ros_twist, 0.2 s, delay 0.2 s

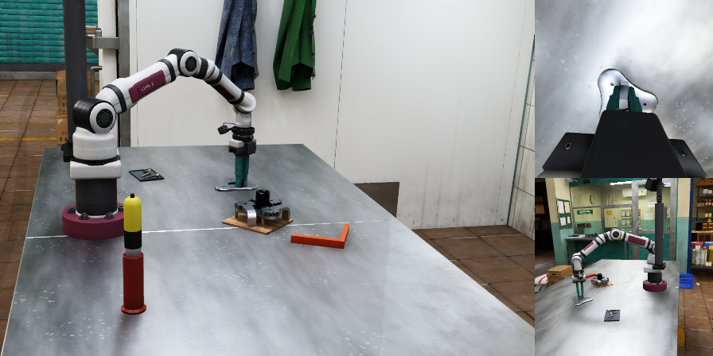R 436 293 780, 0 0 -100, -84 -54 0, 13. Camera -17 -1705 1391, 25 93 -28, 97 -25 4

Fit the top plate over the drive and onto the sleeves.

twist: {linear: {x: 0.006, y: 0.001, z: 0.060}, angular: {x: 0.01, y: -0.07, z: 0.04}}
gripper: {position: 0.000}
